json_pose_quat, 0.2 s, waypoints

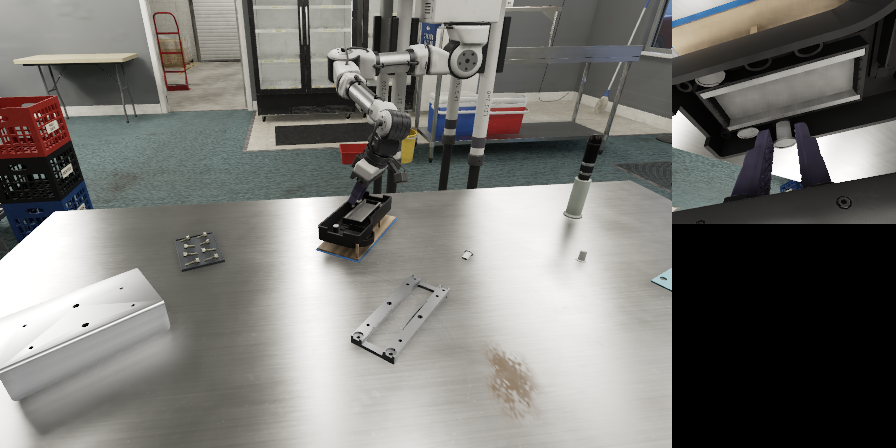R 542 -366 77, -24 -34 -91, 80 -60 1, 22. Base. Camera 1506 -524 520, -88 10 -47, 11 99 -1
{"arm": {"position": [0.542, -0.366, 0.077], "rotation": [0.099, 0.873, 0.438, -0.189], "gripper": 0.022}, "base": [0.000, 0.000, 0.000]}

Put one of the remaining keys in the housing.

{"arm": {"position": [0.541, -0.365, 0.074], "gripper": 0.020}}
